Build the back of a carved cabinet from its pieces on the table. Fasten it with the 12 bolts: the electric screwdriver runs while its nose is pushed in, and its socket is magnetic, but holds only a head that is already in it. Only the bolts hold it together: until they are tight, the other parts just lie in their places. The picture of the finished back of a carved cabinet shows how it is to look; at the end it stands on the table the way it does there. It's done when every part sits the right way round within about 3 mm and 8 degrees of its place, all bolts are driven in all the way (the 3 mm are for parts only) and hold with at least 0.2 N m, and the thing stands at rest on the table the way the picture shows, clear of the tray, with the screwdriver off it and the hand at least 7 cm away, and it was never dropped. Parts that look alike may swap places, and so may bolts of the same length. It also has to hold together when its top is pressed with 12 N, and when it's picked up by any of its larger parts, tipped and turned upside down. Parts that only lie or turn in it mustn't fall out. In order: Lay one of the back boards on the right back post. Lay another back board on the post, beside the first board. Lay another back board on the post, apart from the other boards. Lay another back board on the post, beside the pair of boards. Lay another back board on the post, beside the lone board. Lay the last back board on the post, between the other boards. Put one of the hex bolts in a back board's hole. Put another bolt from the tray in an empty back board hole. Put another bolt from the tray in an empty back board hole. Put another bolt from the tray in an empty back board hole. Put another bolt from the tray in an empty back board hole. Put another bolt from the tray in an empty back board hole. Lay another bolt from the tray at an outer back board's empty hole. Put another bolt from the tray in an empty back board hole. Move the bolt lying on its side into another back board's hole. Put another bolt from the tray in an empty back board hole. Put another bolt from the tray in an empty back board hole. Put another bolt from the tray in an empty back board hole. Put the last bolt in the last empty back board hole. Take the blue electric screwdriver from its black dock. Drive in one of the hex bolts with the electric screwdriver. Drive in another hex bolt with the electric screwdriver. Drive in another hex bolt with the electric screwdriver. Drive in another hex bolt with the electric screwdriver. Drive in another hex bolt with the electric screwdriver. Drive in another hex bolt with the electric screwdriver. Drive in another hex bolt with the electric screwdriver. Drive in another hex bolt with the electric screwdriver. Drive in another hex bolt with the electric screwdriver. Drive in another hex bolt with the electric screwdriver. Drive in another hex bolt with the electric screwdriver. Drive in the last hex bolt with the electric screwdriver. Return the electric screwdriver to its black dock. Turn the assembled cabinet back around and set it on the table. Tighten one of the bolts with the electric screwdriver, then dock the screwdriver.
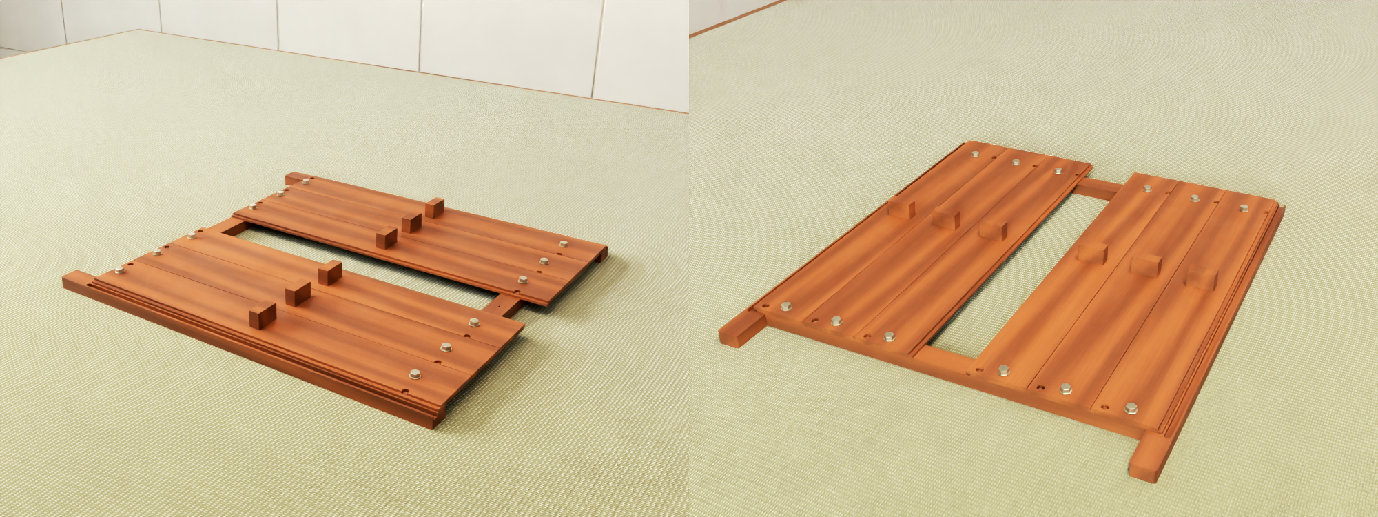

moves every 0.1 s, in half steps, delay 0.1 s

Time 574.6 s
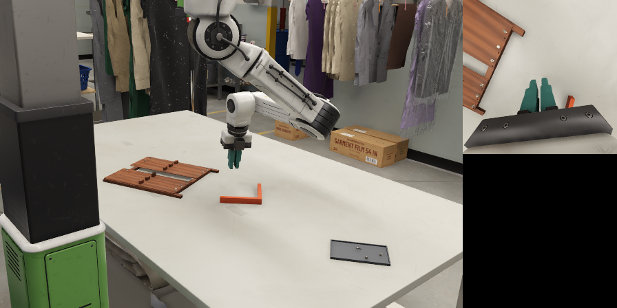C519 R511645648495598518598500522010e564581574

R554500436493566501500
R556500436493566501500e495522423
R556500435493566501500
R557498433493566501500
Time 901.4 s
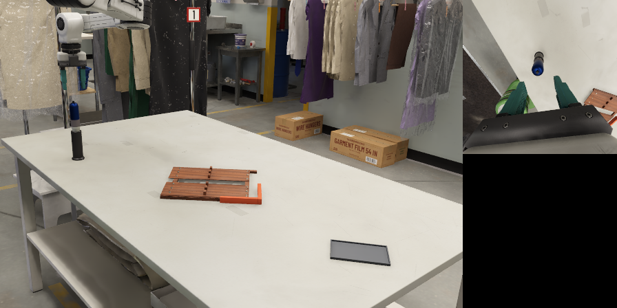C519 R360591704501600500589500545055e428519659

R494530503
R493540505e486528497
R495550504
R496558503
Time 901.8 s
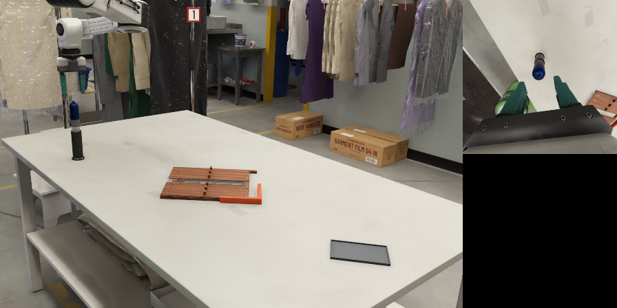C519 R359597705501600499589500545055e425523659

R499560502
R499558502
R500554500
R499550497
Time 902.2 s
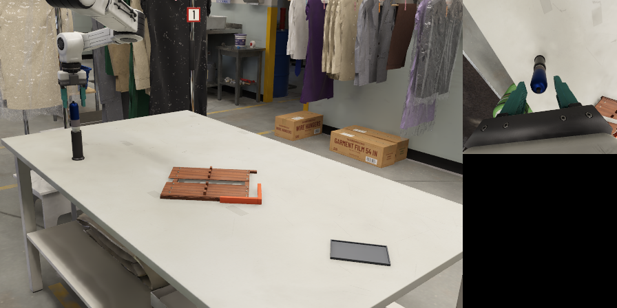C519 R359610706501600499589500545055e422530658

R498540499
R500530500
R500518500
R499512497
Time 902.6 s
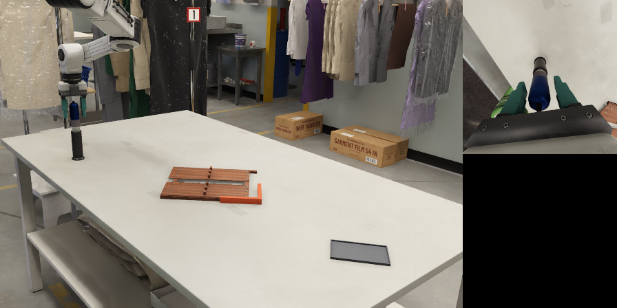C519 R359620705501600499589500545055e419535656

R498508499
R500504500
hold
R500500500500500500460
